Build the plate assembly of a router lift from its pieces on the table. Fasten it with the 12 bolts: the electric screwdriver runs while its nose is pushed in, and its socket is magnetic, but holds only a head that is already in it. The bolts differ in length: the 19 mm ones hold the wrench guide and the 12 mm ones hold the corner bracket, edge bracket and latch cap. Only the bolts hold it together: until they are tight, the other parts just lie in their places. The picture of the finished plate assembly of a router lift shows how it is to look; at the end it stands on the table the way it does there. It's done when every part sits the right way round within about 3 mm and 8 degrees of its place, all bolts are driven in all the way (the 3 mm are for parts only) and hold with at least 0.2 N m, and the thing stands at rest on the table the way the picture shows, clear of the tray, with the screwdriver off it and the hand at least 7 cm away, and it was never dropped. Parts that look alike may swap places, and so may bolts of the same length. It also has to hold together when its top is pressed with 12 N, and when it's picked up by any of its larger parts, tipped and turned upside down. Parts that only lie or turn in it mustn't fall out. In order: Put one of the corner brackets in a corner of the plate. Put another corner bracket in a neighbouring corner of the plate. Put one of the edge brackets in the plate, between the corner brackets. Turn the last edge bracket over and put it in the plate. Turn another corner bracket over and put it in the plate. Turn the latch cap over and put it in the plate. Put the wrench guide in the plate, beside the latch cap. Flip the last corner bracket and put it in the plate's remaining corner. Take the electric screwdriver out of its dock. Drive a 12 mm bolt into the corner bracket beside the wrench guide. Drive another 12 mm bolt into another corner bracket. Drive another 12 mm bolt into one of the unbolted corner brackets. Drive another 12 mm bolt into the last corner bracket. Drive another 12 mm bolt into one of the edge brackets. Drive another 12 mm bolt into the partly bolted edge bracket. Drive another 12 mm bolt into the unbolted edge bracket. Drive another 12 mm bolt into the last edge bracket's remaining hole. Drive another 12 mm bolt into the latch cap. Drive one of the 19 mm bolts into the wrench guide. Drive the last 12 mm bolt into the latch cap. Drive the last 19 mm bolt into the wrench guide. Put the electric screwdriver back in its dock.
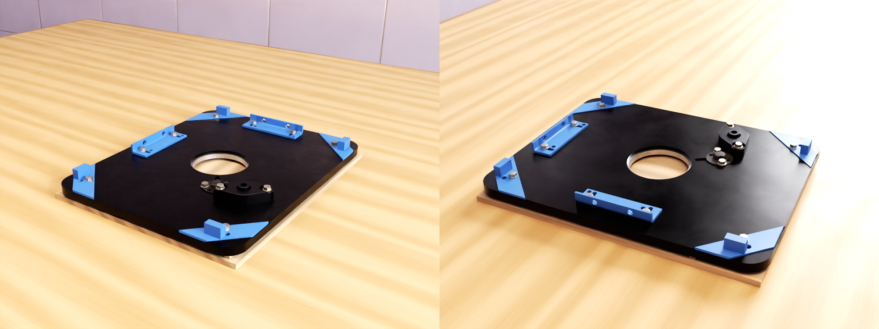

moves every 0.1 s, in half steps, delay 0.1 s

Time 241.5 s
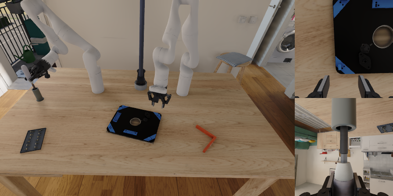C540 R315648470466525409594500465029e335553522 L521661429500600499404500529059e549525479

R526406473504490502500 L448414461500512498500
R542418454506484501500 L446416461500512498500
R555428440506480501500 L444416459502512500500
R562438434508476501500 L444412457502512500500
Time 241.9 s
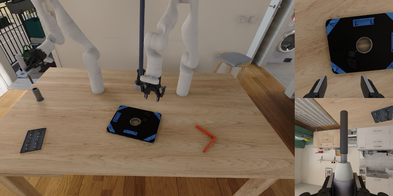C540 R320629464472527408596501471029e357534513 L510642421500600499407500537058e549525481

R566446429508476501500 L446412457502512498500
R569452429508474501500 L446414457502512498500
R573458429508474501500 L443420455502512500500
R576462430508474501500 L448446459500512500500
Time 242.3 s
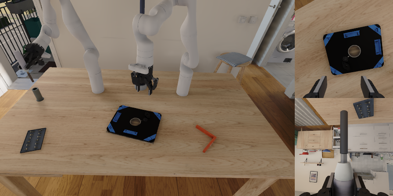C540 R334617450488532406599503488029e378524505 L499623413500600500410501545058e544528476

R582472434508472499500 L463494471500508500500
R586480437506470501500 L480532484
R590490437506468501500 L491536493
R592494437506468501500 L496522498
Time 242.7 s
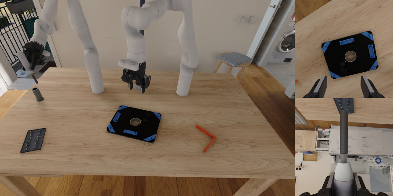C540 R351611436507537408600504509029e394520502 L491619407501600500413501549058e538532470

R593502439506468499500 L498510502
R593508441506468499500 L500506502
R595516445506466499500 L500502500500502500500
R597522448504466500500
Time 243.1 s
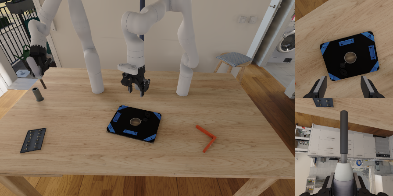C540 R371612422528542413595503532029e399519501 L491622407500600500413500549058e538532470

R596530453504466500500
R596534457502466500500 L500500500
R597536461502468498500
R599536462502468498500e458512458
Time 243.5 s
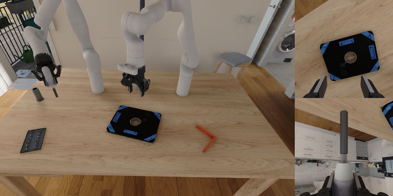C540 R391618412548544424584502555029e395520496 L491622407500600500414501550058e538532470

R601538468502466498500
R600540472502466496500
R598542476500466496500
R596542479500468496500
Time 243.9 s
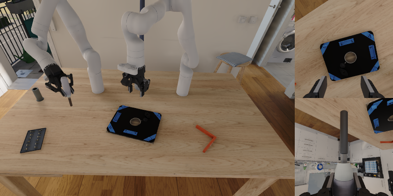C540 R413626405566544439568499574029e386523485 L491622407500600500414501550058e538532470

R599540480500468496500
R601540482499466494500
R601538486499466494500
R602536492497466494500
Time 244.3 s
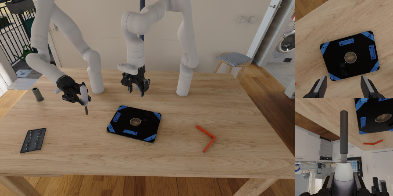C540 R434634401580542457548498588029e380530468 L491622407500600500414501550058e538532470

R602530498497466492500
R603526504497466492500
R605524510497466490500
R606524514497466490500
